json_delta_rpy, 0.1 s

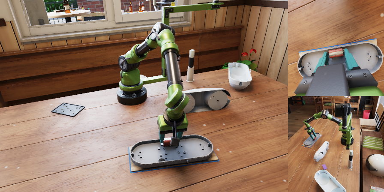R 439 39 52, -34 7 -94, 17 98 1, 53. Camera 967 -203 556, -84 24 -49, 30 95 -5

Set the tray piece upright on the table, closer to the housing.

{"arm": {"position": {"x": -7.7, "y": 8.7, "z": 12.4}, "rotation": {"roll": 1.4, "pitch": 0.7, "yaw": 3.0}, "grip": 0.67}}
